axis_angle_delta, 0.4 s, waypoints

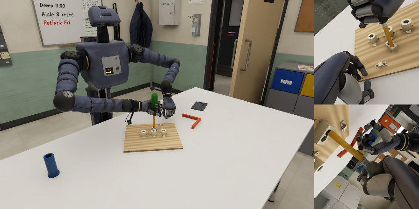R 505 82 140, 91 40 -12, -41 90 -13, 0, tips 37 65 102, 20 35 73, 6 33 72, -9 29 69, -21 28 68. L 423 174 40, -7 -16 -99, -91 41 0, 4, tips 18 -33 106, 18 -61 108, 6 -44 74, -10 -40 66, -21 -39 59. Camera 1186 -616 624, -66 63 -41, 69 73 0

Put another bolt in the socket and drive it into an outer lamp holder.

right position: 0.0 0.0 0.1; rotation: -0.38 0.92 0.02 0.4; thumb: -0.3 0.5 -0.3; index: 0.3 1.0 -1.8; middle: 0.0 0.9 -1.7; ring: -0.1 1.4 -1.8; little: -0.1 1.3 -2.2
left position: 0.0 0.0 0.0; gripper: 0.3; thumb: 0.0 0.0 0.0; index: 0.0 0.0 0.0; middle: 0.0 0.0 0.0; ring: 0.0 0.0 -0.1; little: 0.0 0.0 0.0
